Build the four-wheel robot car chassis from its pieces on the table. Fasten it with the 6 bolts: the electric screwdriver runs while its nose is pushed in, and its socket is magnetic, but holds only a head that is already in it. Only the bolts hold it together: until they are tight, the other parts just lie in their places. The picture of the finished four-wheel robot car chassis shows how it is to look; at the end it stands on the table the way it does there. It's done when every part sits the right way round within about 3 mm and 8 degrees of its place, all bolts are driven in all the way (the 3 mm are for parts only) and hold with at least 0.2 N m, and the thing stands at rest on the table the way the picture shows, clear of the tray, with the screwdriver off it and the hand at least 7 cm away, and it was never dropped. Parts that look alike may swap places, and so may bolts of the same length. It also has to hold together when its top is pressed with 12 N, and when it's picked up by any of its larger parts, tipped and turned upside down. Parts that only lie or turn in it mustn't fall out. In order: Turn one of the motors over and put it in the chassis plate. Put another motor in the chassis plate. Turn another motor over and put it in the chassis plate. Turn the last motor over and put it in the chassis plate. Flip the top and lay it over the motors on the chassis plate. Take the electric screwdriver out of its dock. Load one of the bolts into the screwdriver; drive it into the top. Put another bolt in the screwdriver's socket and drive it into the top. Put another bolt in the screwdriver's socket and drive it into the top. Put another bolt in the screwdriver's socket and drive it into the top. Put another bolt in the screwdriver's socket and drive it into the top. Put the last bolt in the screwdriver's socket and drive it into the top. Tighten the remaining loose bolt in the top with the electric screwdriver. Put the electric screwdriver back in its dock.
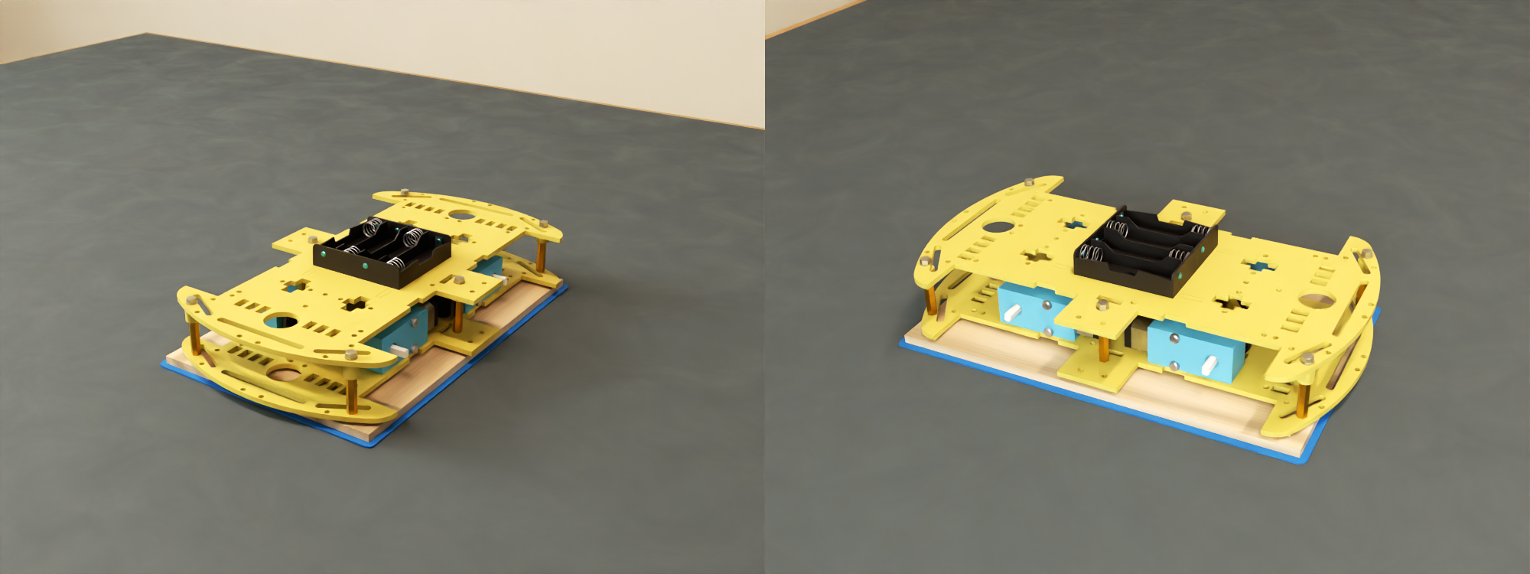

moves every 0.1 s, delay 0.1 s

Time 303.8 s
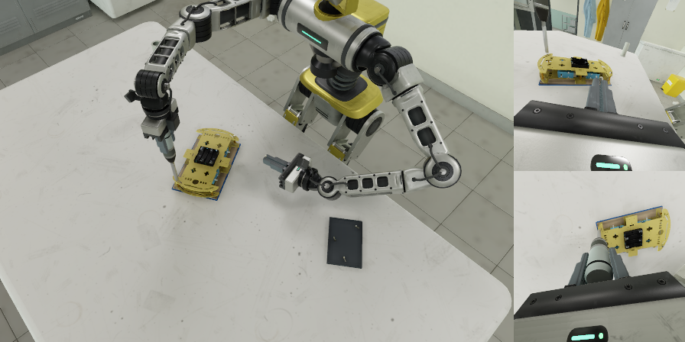C554 R437714427500600500529500596035e457666496 L504743438419510557558500582002e615710401

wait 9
R500497499
R501493499
R504488500
R508484501
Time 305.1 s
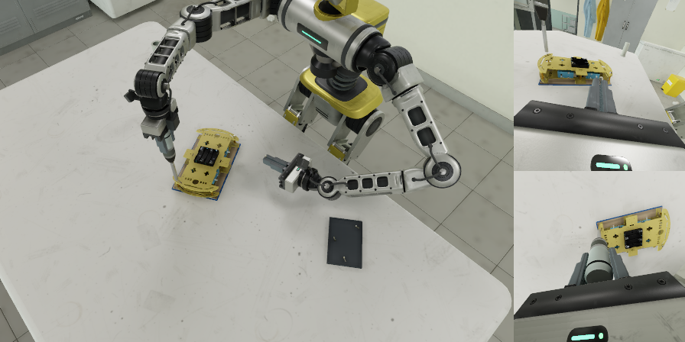C554 R438712427499600500529500596035e457665496 L504743438419510557558500582002e615710401

R517483503
R528484506
R538485509
R546488511
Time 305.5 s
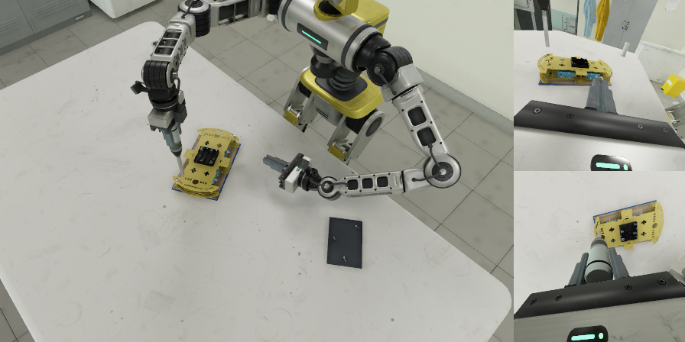C554 R447706428499600500529500596035e455661500 L504743438419510557558500582002e615710401

R551490512
R552489512
R552488511
R553489511
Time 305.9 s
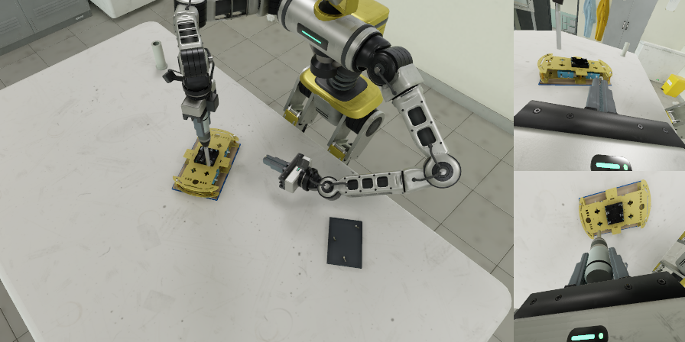C554 R468701433499600500529501596035e454659502 L504743438419510557558500582002e615710401

R553490510
R552489509
R548491508
R542495506
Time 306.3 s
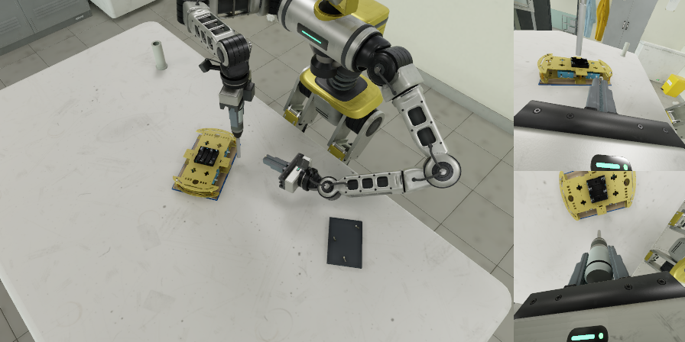C554 R491697436499600500529500596035e458656498 L504743438419510557558500582002e615710401

R532499505
R522500504
R513500503
hold
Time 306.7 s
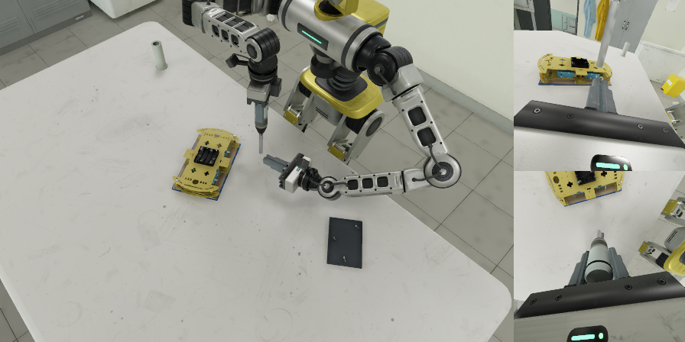C554 R503697438499600500529500596035e461655495 L504743438419510557558500582002e615710401

hold
hold
hold
hold
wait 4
